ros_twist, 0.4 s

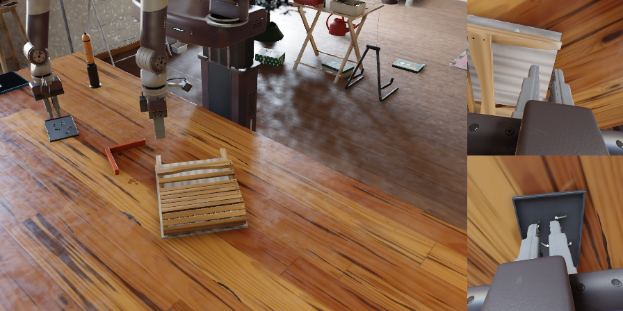R 450 -279 47, -2 1 -100, -96 26 2, 14. L 371 211 143, 0 0 -100, -59 -81 0, 17. Base. Camera 1026 1089 825, -60 -55 -58, -67 74 0

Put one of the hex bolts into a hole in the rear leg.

right_twist: {linear: {x: 0.015, y: -0.016, z: -0.037}, angular: {x: -0.01, y: -0.05, z: -0.75}}
right_gripper: {position: 0.010}
left_twist: {linear: {x: 0.000, y: 0.000, z: 0.000}, angular: {x: 0.00, y: 0.00, z: 0.00}}
left_gripper: {position: 0.017}
cmd_vel: {linear: {x: 0.000, y: 0.000}, angular: {z: 0.000}}
